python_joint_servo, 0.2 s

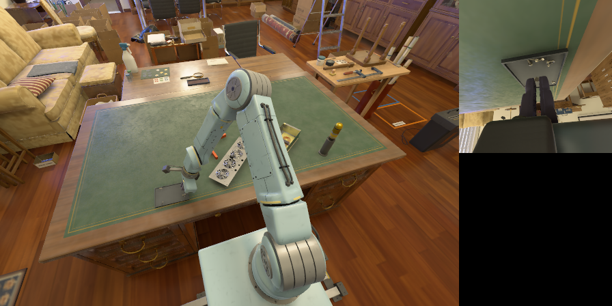R joints 6 55 33 118 0 6 99, 474 230 805, -2 45 -89, -100 -1 1, 6. Torso joints 539. Base. Camera 14 161 1522, 62 -20 -76, -30 -95 0
arm.servo_j([0.103, 0.966, 0.570, 2.062, 0.001, 0.103, 1.726])
arm.gripper.move(0.006)
torso.move(0.539)
base.move(0.000, 0.000, 0.000)

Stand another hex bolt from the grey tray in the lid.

arm.servo_j([-0.066, 0.836, 0.307, 2.130, 0.059, 0.134, 1.805])
arm.gripper.move(0.000)
